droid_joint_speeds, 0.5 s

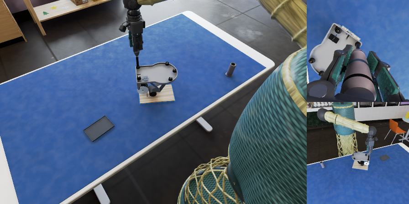R joints 110 -1 68 73 -64 -76 -23, 776 245 347, 0 1 -100, 100 0 0, 34. Torso joints 730. Base. Camera -41 544 981, 55 -27 -79, -44 -90 0

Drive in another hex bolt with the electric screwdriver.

[0.00, 0.00, 0.00, -0.01, 0.00, 0.00, 0.00, 1.00, 0.000, 0.000, 0.000, 0.000]
